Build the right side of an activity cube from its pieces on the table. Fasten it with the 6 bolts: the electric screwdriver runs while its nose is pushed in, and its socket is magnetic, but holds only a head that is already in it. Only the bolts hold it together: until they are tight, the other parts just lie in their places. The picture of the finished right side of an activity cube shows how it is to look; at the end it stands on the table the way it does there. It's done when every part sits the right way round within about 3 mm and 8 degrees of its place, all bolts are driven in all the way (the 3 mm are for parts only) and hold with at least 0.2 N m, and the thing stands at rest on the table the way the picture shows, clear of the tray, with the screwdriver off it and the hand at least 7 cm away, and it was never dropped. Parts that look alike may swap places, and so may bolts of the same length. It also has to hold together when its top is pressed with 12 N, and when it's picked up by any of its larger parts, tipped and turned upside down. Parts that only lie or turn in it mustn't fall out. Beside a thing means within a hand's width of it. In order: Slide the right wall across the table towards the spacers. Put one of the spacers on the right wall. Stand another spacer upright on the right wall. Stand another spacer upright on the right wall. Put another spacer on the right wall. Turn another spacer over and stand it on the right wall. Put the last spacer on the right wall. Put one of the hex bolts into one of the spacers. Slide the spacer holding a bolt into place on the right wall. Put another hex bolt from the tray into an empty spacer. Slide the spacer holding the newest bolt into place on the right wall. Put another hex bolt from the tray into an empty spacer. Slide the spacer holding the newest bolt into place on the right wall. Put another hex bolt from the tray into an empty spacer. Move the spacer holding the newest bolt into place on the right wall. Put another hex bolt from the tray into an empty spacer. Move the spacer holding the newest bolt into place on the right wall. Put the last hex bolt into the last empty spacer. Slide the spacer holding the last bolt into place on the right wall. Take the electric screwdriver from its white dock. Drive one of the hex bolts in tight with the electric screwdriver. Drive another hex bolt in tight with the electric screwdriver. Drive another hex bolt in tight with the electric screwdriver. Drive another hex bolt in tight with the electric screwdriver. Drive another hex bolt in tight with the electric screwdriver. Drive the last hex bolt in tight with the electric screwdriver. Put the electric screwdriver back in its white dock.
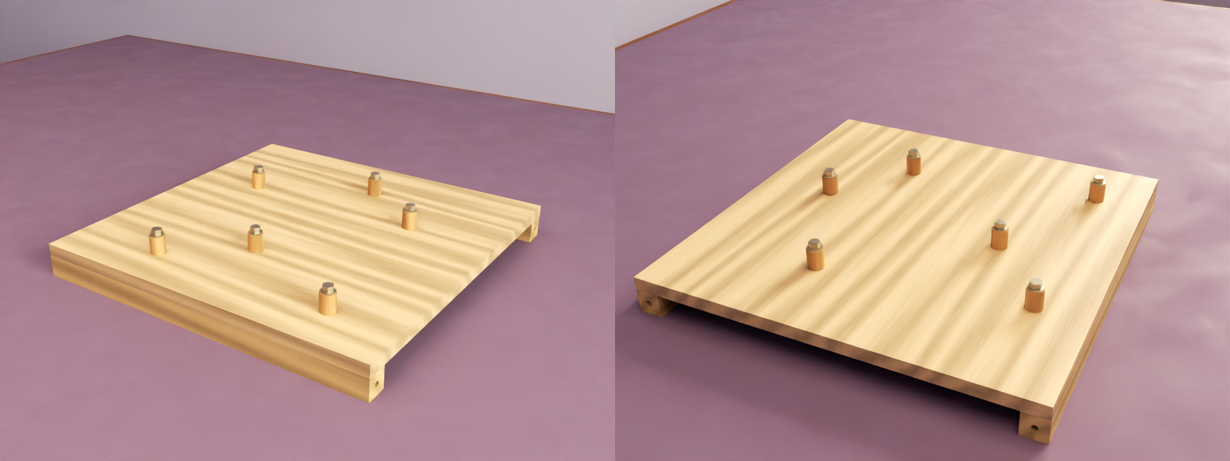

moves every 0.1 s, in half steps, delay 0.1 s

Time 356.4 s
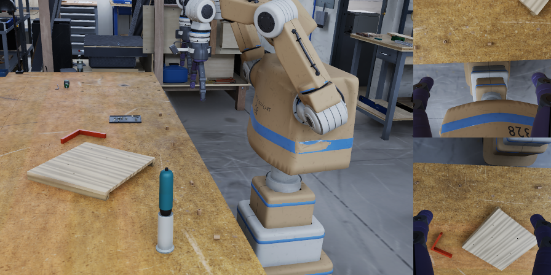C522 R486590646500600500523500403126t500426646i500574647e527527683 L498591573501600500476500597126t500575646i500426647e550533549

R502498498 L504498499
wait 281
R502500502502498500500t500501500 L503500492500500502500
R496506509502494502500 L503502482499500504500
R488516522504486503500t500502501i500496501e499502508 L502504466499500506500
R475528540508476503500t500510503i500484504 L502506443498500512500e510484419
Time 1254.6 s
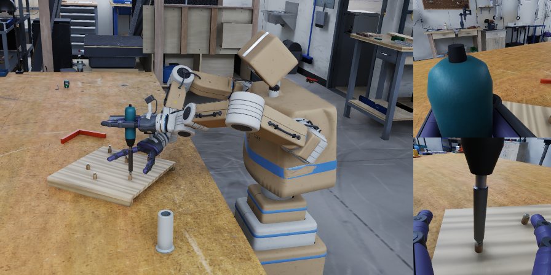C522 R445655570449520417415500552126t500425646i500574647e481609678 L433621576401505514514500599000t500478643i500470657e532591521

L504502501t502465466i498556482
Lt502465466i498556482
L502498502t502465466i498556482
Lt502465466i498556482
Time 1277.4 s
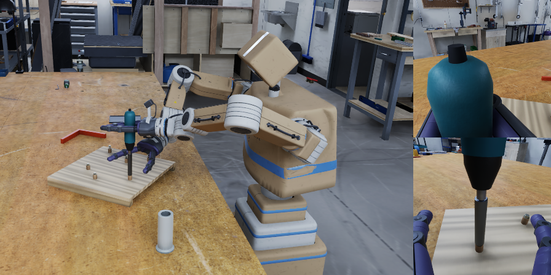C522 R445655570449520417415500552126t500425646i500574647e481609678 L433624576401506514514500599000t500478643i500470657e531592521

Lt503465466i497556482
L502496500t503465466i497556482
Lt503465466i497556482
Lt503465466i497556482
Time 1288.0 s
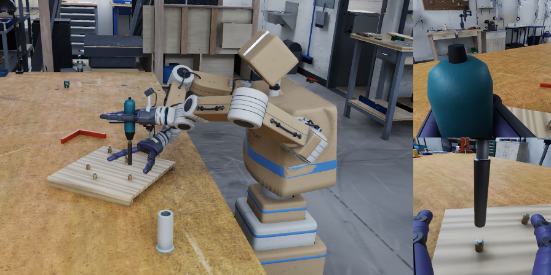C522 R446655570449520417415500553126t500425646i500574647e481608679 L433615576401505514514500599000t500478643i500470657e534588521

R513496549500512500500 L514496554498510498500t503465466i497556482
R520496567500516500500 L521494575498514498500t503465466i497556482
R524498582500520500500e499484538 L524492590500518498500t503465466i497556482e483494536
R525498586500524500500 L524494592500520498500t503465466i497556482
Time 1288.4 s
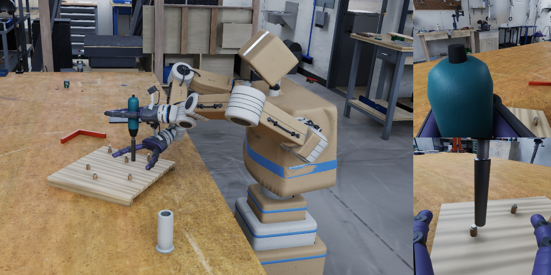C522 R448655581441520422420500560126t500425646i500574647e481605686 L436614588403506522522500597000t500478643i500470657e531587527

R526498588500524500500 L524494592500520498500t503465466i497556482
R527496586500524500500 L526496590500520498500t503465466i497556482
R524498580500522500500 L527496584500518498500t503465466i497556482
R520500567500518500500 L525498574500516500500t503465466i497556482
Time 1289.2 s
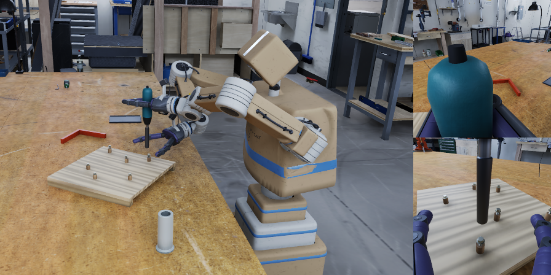C522 R456655609424520439438501578126t500425646i500574647e479610701 L444614618409506542542499591000t500478643i500470657e527586538

Re500500498 L503496496t503465466i497556482
Re500500498 Lt503465466i497556482
Re500500498 Lt503465466i497556482
Re500500500 Lt503465466i497556482
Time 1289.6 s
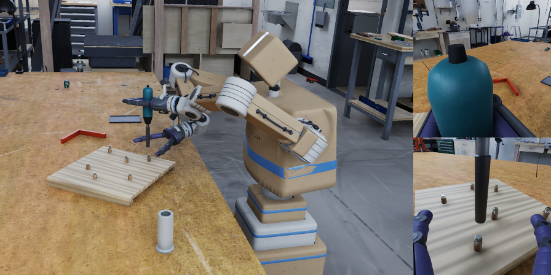C522 R455655609423520439438500578126t500425646i500574647e479610701 L444614618410506543543499590000t500478643i500470657e527586538

Re500500498 Lt503465466i497556482
Re500500500 Lt503465466i497556482
Re500500500 Lt503465466i497556482
Re500500500 Lt503465466i497556482
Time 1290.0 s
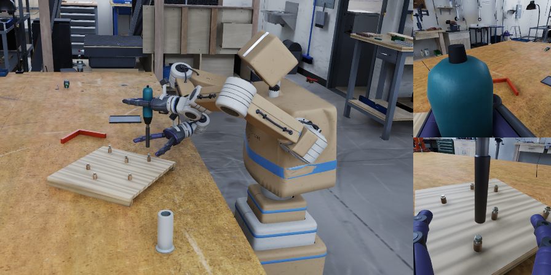C522 R455655609423520439438500578126t500425646i500574647e479610701 L444614618410506543543499590000t500478643i500470657e527586538

Re500498498 Lt503465466i497556482
Re500498498 Lt503465466i497556482
Re500500498 Lt503465466i497556482
Re500500500 Lt503465466i497556482
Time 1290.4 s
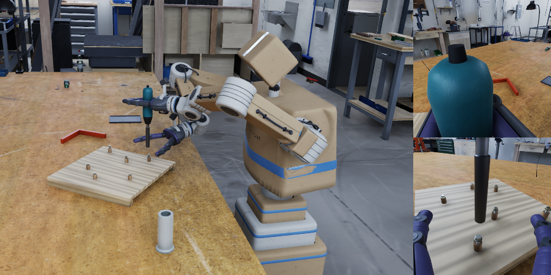C522 R455655609423520439438500578126t500425646i500574647e479610701 L444614618410506543543499590000t500478643i500470657e527586538

Re500500500 Lt503465466i497556482
Re500500500 Lt503465466i497555482
Re500500498 Lt503465466i497555482
Re500500498 Lt503465466i497555482
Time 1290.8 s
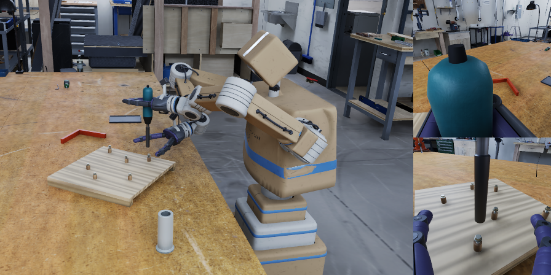C522 R455655609423520439438500578126t500425646i500574647e479610701 L444614618410506543543499590000t500478643i500470657e527586538

Re500500500 Lt503465466i497555483
Re500500500 Lt503465466i497555483
Re500498500 Lt503465466i497555483
Re500498498 Lt503465466i497555483
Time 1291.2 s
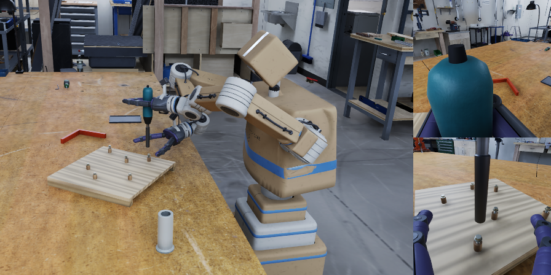C522 R455655609423520439438500578126t500425646i500574647e479610701 L444614618410506543543499590000t500478643i500470657e527586538

Re500498498 Lt503465466i497556483
Re500500498 Lt503465466i497556482
Re500500500 Lt503465466i497556482
Re500500500 Lt503465466i497556482
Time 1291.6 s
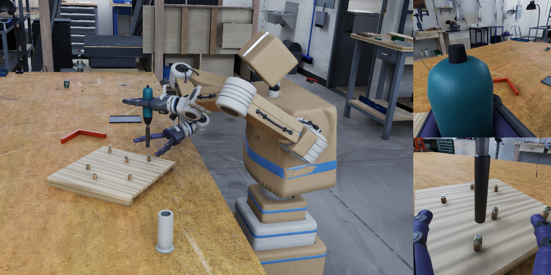C522 R455655609423520439438500578126t500425646i500574647e479610701 L444614618410506543543499590000t500478643i500470657e527586538

Re500498500 Lt503465466i497556482
Re500498498 Lt503465466i497556482
Re500498498 Lt503465466i497556482
Re500500500 Lt503465466i497556482
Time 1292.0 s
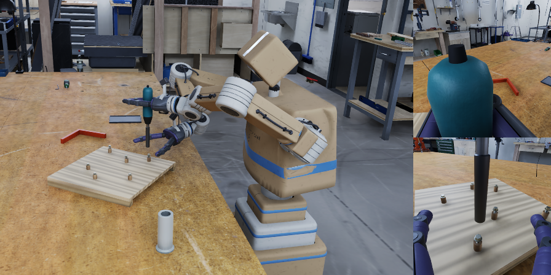C522 R455655609423520439438500578126t500425646i500574647e479610701 L444614618410506543543499590000t500478643i500470657e527586538

Re500500500 Lt503465466i497556482
Re500500500 Lt503465466i497556482
Re500498498 Lt503465466i497556482
Re500500498 Lt503465466i497556482
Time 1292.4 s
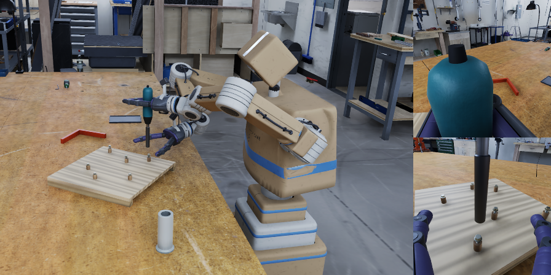C522 R455655609423520439438500578126t500425646i500574647e479610701 L444614618410506543543499590000t500478643i500470657e527586538

Re500500500 Lt503465466i497556482
Re500500500 Lt503465466i497556482
Re500498500 Lt503465466i497556482
Re500498498 Lt503465466i497556482
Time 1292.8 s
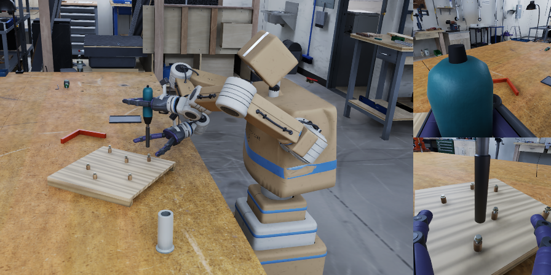C522 R455655609423520439438501578126t500425646i500574647e479610701 L444614618410506543543499590000t500478643i500470657e527586538

Re500500498 Lt503465466i497556482
Re500500500 Lt503465466i497556482
Re500500500 Lt503465466i497556482
Re500500500 Lt503465466i497556482
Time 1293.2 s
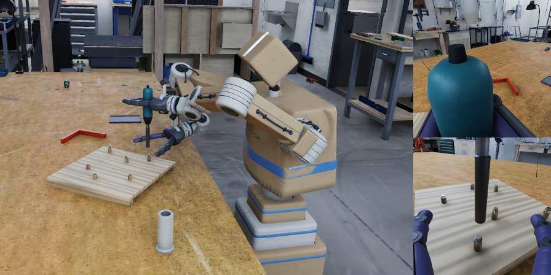C522 R455655609423520439438501578126t500425646i500574647e479610701 L444614618410506543543499590000t500478643i500470657e527586538

Re500498498 Lt503465466i497556482
Re500500498 Lt503465466i497556482
Re500500498 Lt503465466i497556482
Re500500500 Lt503465466i497556482
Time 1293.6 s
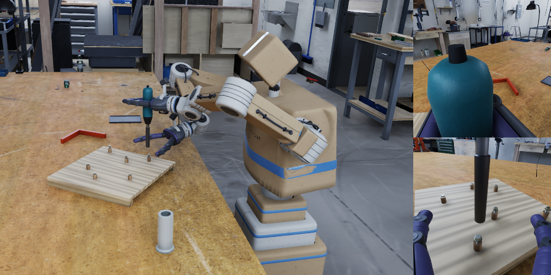C522 R455655609423520439438500578126t500425646i500574647e479610701 L444615618410506543543499590000t500478643i500470657e527586538

Re500500500 Lt503465466i497556482
Re500498500 Lt503465466i497556482
Re500498500 Lt503465466i497556482
Re500498498 Lt503465466i497556482
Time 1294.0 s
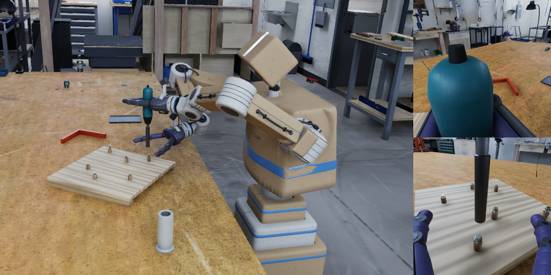C522 R455655609423520439438500578126t500425646i500574647e479610701 L444614618410506543543499590000t500478643i500470657e527586538

Re500500498 Lt503465466i497556482
Re500500500 Lt503465466i497556482
Re500500500 Lt503465466i497556482
Re500498500 Lt503465466i497556482
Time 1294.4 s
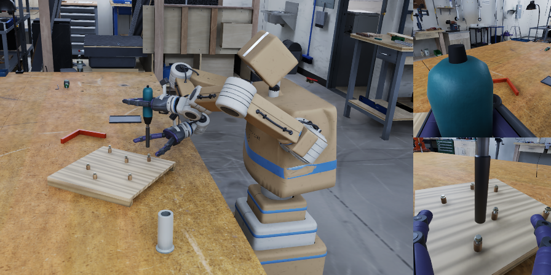C522 R455655609423520439438500578126t500425646i500574647e479610701 L444614618410506543543499590000t500478643i500470657e527586538

Re500498498 Lt503465466i497556482
Re500500498 Lt503465466i497556482
Re500500500 Lt503465466i497556482
Re500500500 Lt503465466i497556482
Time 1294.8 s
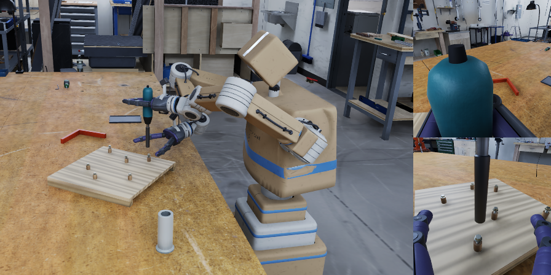C522 R455655609423520439438500578126t500425646i500574647e479610701 L444615618410506543543499590000t500478643i500470657e527586538

Re500500500 Lt503465466i497556482
Re500500498 Lt503465466i497556482
Re500500498 Lt503465466i497556481
Re500500500 Lt503465466i497556481
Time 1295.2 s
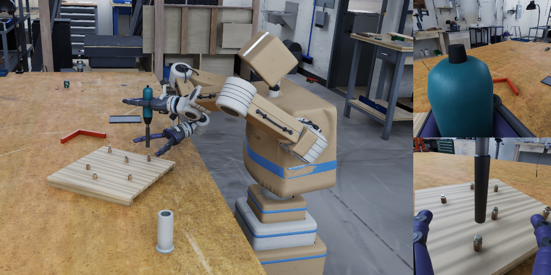C522 R455655609423520439438500578126t500425646i500574647e479610701 L444615618410506543543499590000t500478643i500470657e527586538

Re500500500 Lt503465466i497556481
Re500498500 Lt503465466i497556482
Re500498498 Lt503465466i497556482
Re500498498 Lt503465466i497556482
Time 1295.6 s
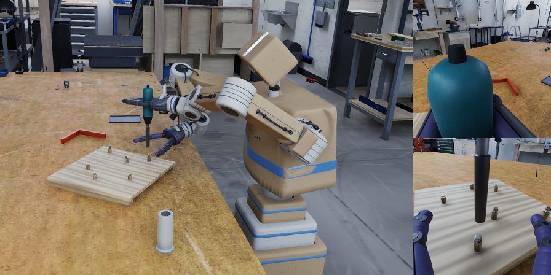C522 R455655610423520439438500578126t500425646i500574647e479610701 L444614618410506543543499590000t500478643i500470657e527586538

Re500500500 Lt503465466i497556482
Re500500500 Lt503465466i497556482
Re500500500 Lt503465466i497556482
Re500498498 L502496498500498500500t503465466i497556482
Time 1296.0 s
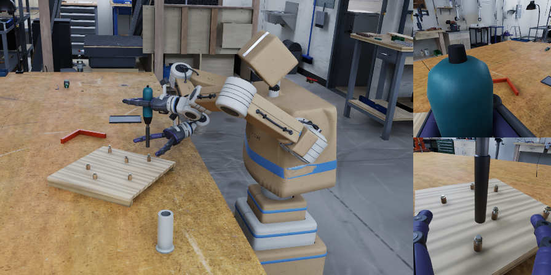C522 R455655609423520439438501578126t500425646i500574647e479610701 L444614618410506543543499590000t500478643i500470657e527586538

Re500500498 L502498498500492500500t503465466i497556482
Re500500500 L505500497500488500500t503465466i497556482
Re500500500 L505504495498482500500t503465466i497556482
Re500500500 L505510495498482500500t503465466i497556482
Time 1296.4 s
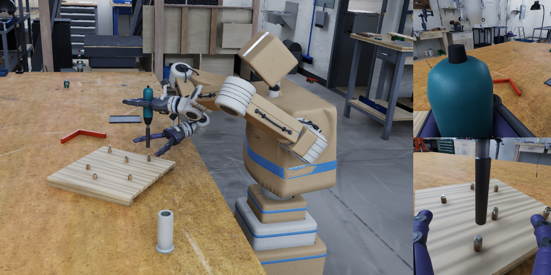C522 R455655609423520439438500578126t500425646i500574647e479610701 L444615617407506537537499593000t500478643i500470657e526585541

Re500498498 L505516497500488500500t503465466i497556482
Re500500498 L502520498t503465466i497556482
Re500500500 L502516498t503465466i497556482
Re500500500 L504508499t503465466i497556482
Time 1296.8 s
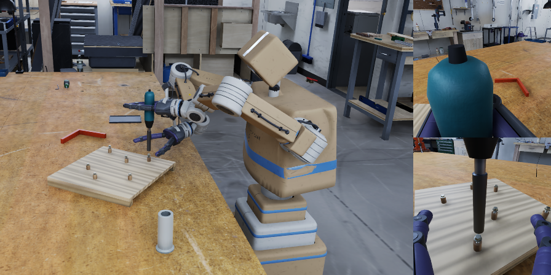C522 R455655609423520439438500578126t500425646i500574647e479610701 L444619616405505531531499595000t500478643i500470657e524588544

Re500500500 L504500499t503465466i497556482
Re500498498 Lt503465466i497556482
Re500498498 Lt503465466i497556482
Re500498498 Lt503465466i497556482
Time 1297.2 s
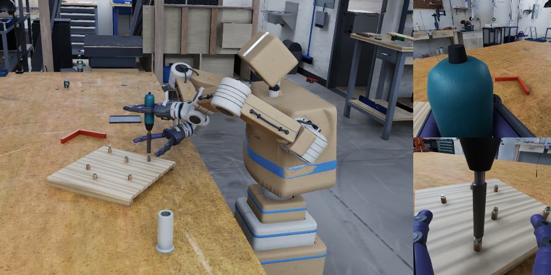C522 R455655609423520439438500578126t500425646i500574647e479610701 L444620616405505531531499595000t500478643i500470657e524588544

Re500500500 Lt503465466i497556482
Re500500500 Lt503465466i497556482
Re500500500 Lt503465466i497556482
Re500500500 Lt503465466i497556482
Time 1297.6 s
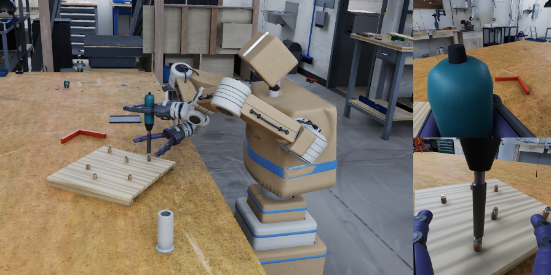C522 R455655609423520439438500578126t500425646i500574647e479610701 L444620616405505531531499595000t500478643i500470657e524588544

Re500500500 Lt503465466i497556482
Re500498498 Lt503465466i497556482
Re500498498 Lt503465466i497556482
Re500500498 Lt503465466i497556482
Re500500500 Lt503465466i497555482
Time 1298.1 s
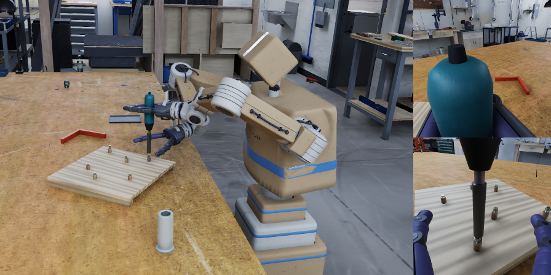C522 R455655609423520439438500578126t500425646i500574647e479610701 L444620616405505531531499595000t500478643i500470657e524588544

Re500500500 Lt503465466i497555482
Re500500500 Lt503465466i497555482
Re500500498 L502498500t503465466i497555483
Re500500498 Lt503465466i497555483
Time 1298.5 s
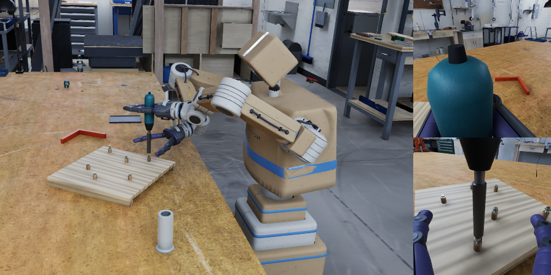C522 R455655610423520439438500578126t500425646i500574647e479610701 L444620616405505531531499595000t500478643i500471657e524588544

Re500500500 Lt503465466i497555483
Re500500500 Lt503465466i497555483
Re500498500 Lt503465466i497555483
Re500498498 Lt503465466i497556483
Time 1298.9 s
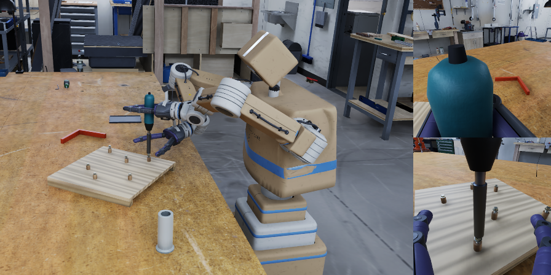C522 R455655610423520439438501578126t500425646i500574647e479610701 L444620616405505531531499595000t500478643i500470657e524588544

Re500498498 Lt503465466i497556483
Re500498498 Lt503465466i497556483
Re500500500 Lt503465466i497556482
Re500500500 Lt503465466i497556482
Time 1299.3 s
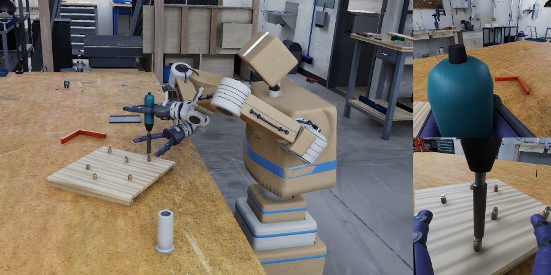C522 R455655609423520439438500578126t500425646i500574647e479610701 L444620616405505531531499595000t500478643i500470658e524588544

Re500500500 Lt503465466i497556482
Re500498500 Lt503465466i497556482
Re500498500 Lt503465466i497556482
Re500498498 Lt503465466i497556482
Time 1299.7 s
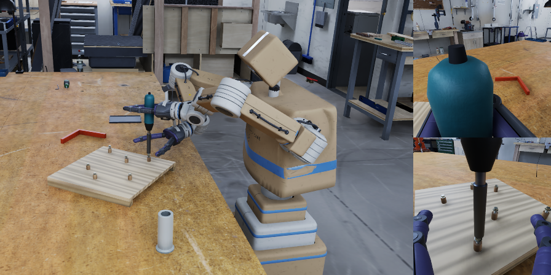C522 R455655610423520439438500578126t500425646i500574647e479610701 L444620616405505531531499595000t500478643i500470657e524588544

Re500498498 Lt503465466i497556482
Re500500500 Lt503465466i497556482
Re500500500 Lt503465466i497556482
Re500500500 Lt503465466i497556482
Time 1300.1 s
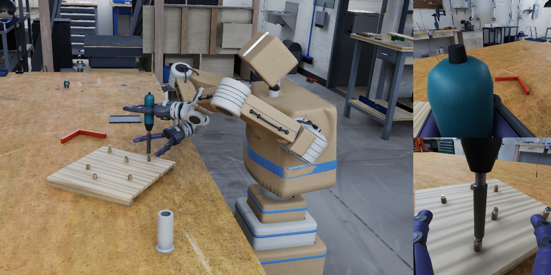C522 R455655609423520439438500578126t500425646i500574647e479610701 L444620616405505531531499595000t500478643i500470657e524588544

Re500500498 Lt503465466i497556482
Re500500498 Lt503465466i497556482
Re500500500 Lt503465466i497556482
Re500500500 Lt503465466i497556482
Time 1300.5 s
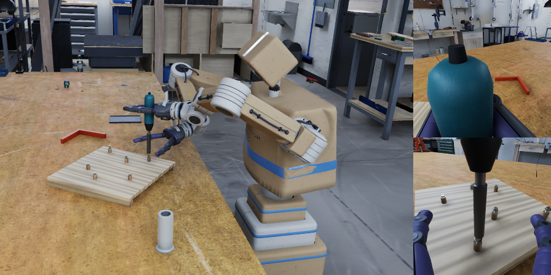C522 R455655609423520439438500578126t500425646i500574647e479610701 L444620616405505531531499595000t500478643i500470657e524588544

Re500500500 Lt503465466i497556482
Re500498498 Lt503465466i497556481
Re500498498 Lt503465466i497556481
Re500500500 Lt503465466i497556481
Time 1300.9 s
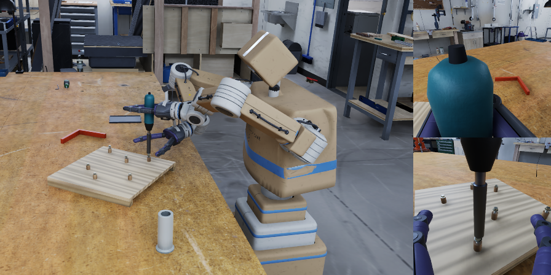C522 R455655609423520439438500578126t500425646i500574647e479610701 L444620616405505531531499595000t500478643i500471657e524588544

Re500500500 L504496499t503465466i497556482
Re500500500 L506496499t503465466i497556482
Re500498498 Lt503465466i497556482
Re500500498 L504500499t503465466i497556482
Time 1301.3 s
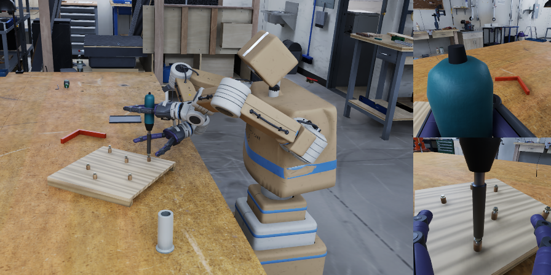C522 R455655609423520439438501578126t500425646i500574647e479610701 L444620616405505531531499595000t500478643i500470657e524588544

Re500500500 L502502498t503465466i497556482
Re500500500 L502502500t503465466i497556482
Re500498500 Lt503465466i497556482
Re500498498 Lt503465466i497556482
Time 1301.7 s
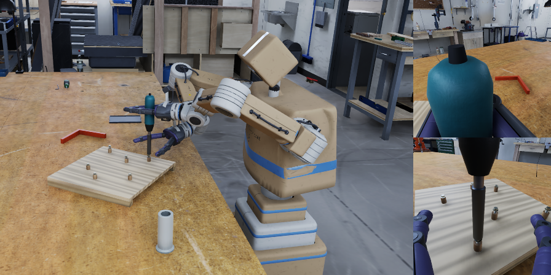C522 R455655609423520439438501578126t500425646i500574647e479610701 L444621617405505531531499595000t500478643i500470657e524588544

Re500500498 Lt503465466i497556482
Re500500500 Lt503465466i497556482
Re500500500 Lt503465466i497556482
Re500500500 Lt503465466i497556482
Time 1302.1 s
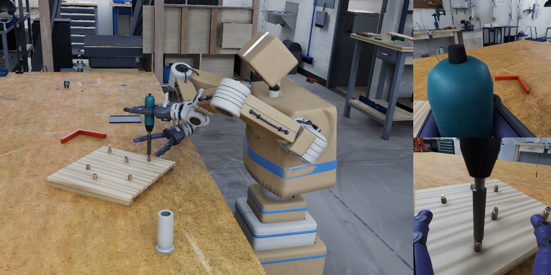C522 R455655609423520439438501578126t500425646i500574647e479610701 L444621617405505531531499595000t500478643i500470657e524588544

Re500498498 Lt503465466i497556482
Re500500498 Lt503465466i497556482
Re500500498 Lt503465466i497556482
Re500500500 Lt503465466i497556482
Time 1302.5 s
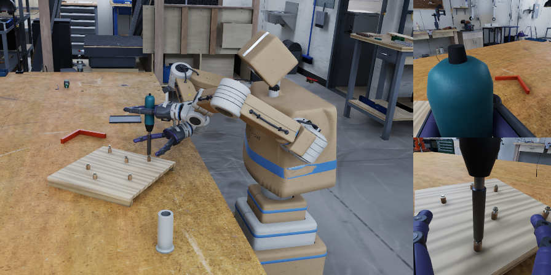C522 R455655609423520439438500578126t500425646i500574647e479610701 L444621617405505531531499595000t500478643i500470657e523588544

Re500500500 Lt503465466i497556482
Re500500500 Lt503465466i497556482
Re500498500 Lt503465466i497556482
Re500498500 Lt503465466i497556482
